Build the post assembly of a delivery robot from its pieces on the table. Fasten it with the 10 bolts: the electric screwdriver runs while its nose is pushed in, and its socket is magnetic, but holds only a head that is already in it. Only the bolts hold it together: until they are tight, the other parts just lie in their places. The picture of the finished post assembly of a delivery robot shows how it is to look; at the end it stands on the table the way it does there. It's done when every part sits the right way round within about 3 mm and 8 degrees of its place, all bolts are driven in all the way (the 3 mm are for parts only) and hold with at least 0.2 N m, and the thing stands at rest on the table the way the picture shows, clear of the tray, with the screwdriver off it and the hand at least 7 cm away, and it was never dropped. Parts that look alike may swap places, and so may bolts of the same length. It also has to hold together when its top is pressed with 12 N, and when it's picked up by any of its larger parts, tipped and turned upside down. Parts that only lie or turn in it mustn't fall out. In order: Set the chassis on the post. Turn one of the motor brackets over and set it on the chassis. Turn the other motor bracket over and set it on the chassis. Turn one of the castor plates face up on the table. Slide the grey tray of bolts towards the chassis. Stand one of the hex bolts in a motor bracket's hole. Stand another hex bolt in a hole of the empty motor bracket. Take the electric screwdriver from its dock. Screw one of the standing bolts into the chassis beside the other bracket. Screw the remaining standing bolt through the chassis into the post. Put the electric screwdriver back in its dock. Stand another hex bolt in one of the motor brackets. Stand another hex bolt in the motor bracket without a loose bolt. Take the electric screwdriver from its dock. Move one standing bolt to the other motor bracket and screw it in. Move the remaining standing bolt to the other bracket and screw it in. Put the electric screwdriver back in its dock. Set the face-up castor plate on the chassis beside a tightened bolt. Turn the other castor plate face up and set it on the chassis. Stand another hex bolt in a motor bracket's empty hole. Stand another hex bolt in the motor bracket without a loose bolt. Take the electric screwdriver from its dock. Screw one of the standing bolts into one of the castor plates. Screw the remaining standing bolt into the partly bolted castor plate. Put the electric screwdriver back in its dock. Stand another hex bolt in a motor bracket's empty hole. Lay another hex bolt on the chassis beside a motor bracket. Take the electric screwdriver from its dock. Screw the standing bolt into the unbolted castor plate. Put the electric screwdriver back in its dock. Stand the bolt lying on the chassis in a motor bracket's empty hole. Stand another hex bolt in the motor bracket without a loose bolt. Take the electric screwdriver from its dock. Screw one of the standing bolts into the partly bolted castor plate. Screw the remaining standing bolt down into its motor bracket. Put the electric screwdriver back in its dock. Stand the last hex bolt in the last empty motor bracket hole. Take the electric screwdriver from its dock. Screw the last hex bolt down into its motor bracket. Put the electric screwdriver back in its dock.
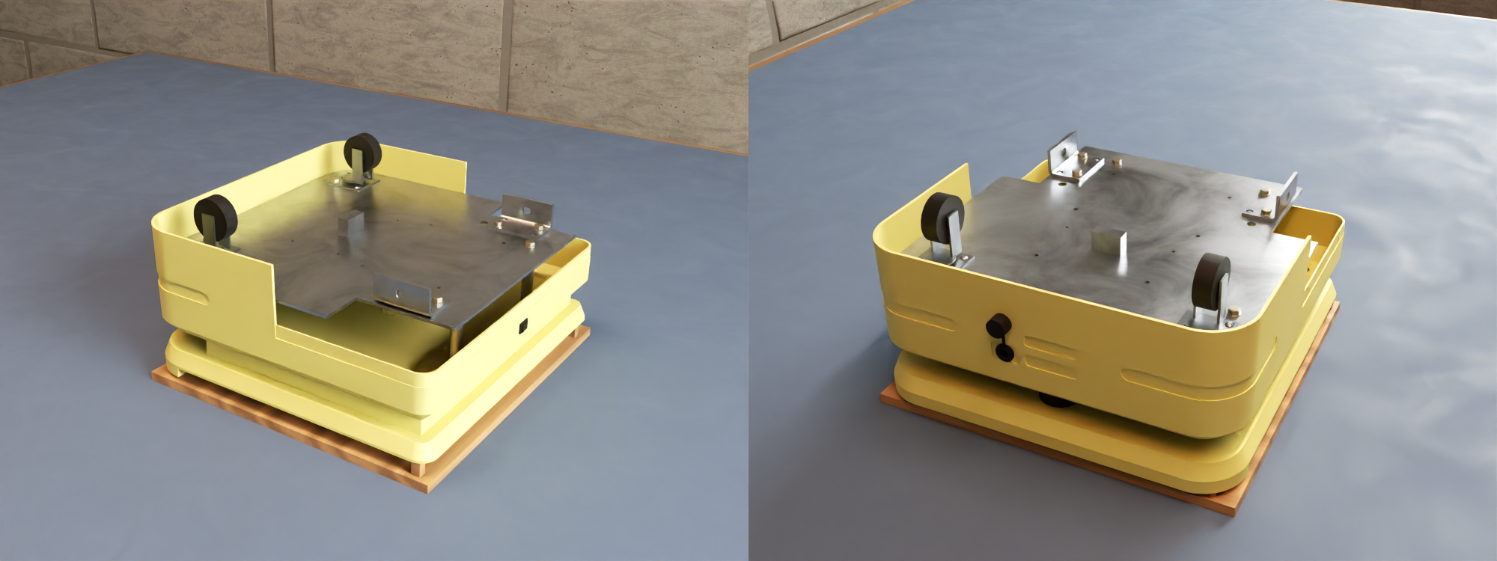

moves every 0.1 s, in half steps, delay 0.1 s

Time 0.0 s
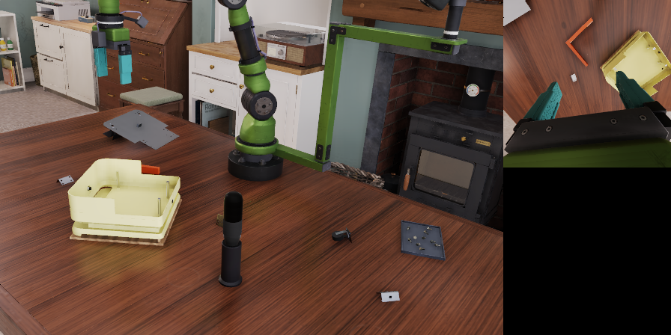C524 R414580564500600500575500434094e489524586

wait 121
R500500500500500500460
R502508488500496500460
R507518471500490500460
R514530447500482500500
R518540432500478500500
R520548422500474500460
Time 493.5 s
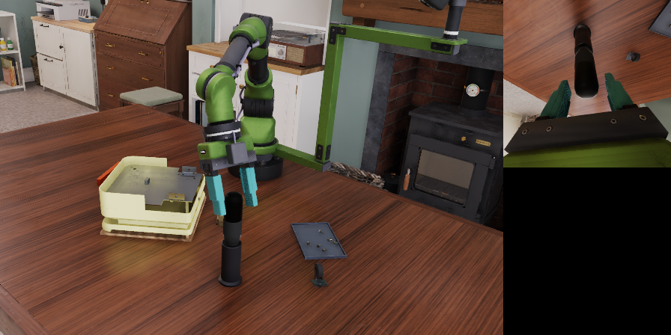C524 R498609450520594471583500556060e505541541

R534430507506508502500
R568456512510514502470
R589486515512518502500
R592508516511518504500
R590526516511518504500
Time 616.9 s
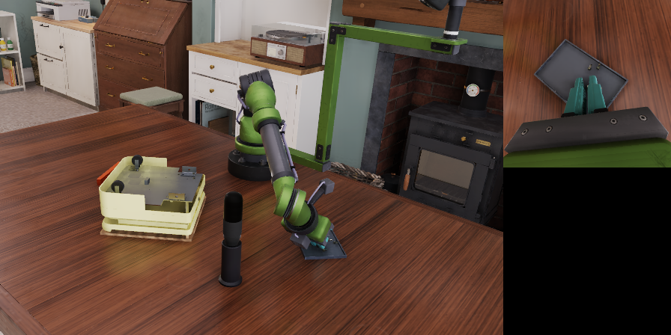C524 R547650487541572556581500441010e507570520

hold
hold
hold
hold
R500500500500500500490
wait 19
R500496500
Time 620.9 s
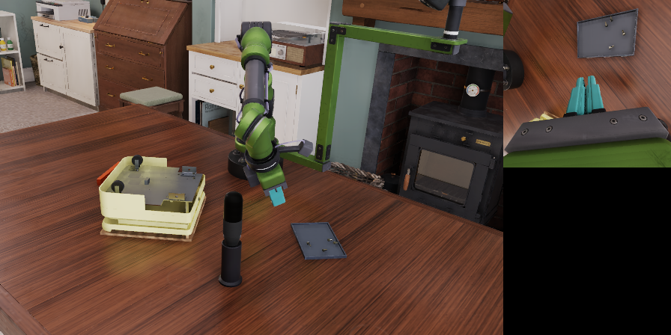C524 R520624490528587540526534409006e506545537

R446484518500530522500
R446484522499530519500
R446486524499530519500
R446488524499532519500
R448490525499532519500
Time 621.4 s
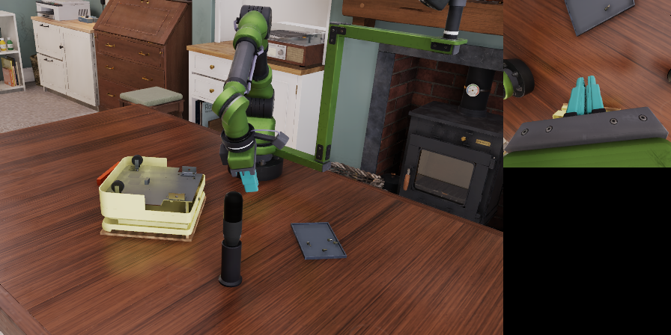C524 R505620495522592533493535407006e505537546

R449490527497532518500
R450492530497530518500
R449492532495530518500
R451494532496532516500
R452496535496534516500
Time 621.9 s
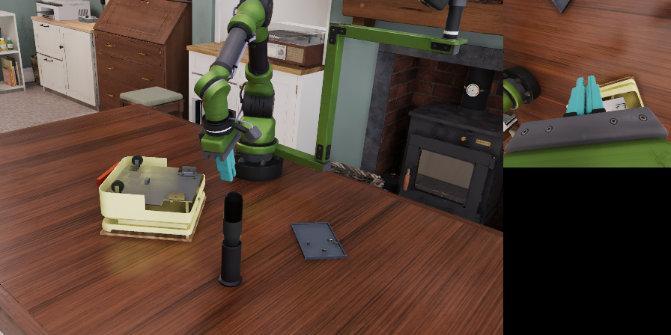C524 R491618503515596524461528412006e505531555

R452496535496534516500
R453496538494532515500
R455498538495532513500
R457502539495534513500
R457502539495534513500
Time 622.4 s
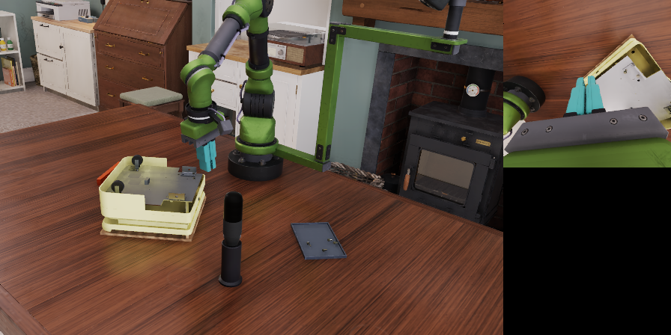C524 R479617513509598516433518428006e505526565

R458502542493534512500
R458504542491534512500
R458508542491532512500
R461510541492532510500
R469516535493530508500
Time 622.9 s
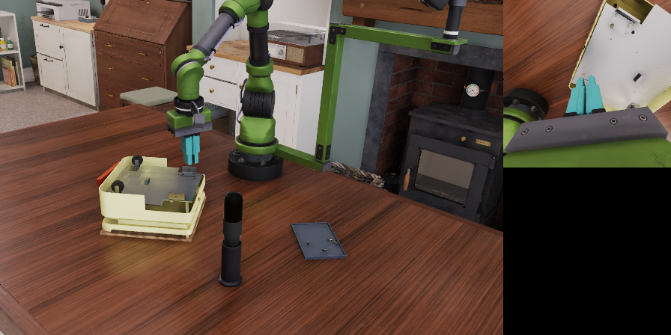C524 R468619524502600507413505451006e505523575

R477522527495524507500
R488526515496514505500
R496528505
R500518500
hold
